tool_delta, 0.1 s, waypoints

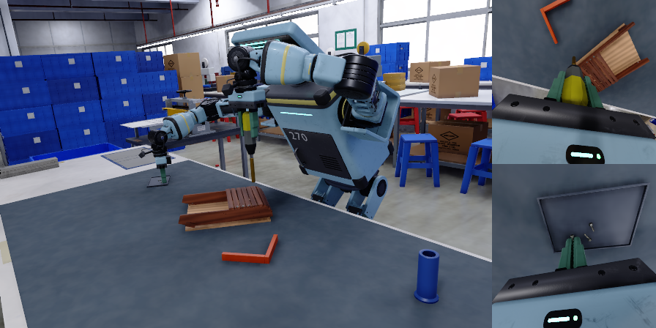R -426 498 1628, 1 100 0, -23 0 97, 2. L -5 194 1050, 1 100 0, -67 1 74, 33. Base. Camera 513, -2 27 96, 100 8 0

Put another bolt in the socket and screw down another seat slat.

R499501491500500501502 L500501499499501500467 B500499500
